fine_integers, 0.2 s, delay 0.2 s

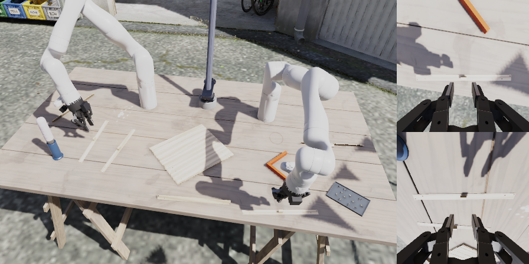R 384 -521 106, 2 26 -97, -100 5 -1, 34. L 656 381 106, -26 -5 -97, -17 99 0, 34. Camera 1323 159 1017, -72 -12 -68, -16 99 0
38397,-52086,10602,-20267,21254,2612,3390,65550,38080,10616,2395,-28696,355,3401

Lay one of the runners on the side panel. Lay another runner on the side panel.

38333,-52027,7312,-20364,21170,2654,3391,65493,38036,7324,2396,-28686,356,3402
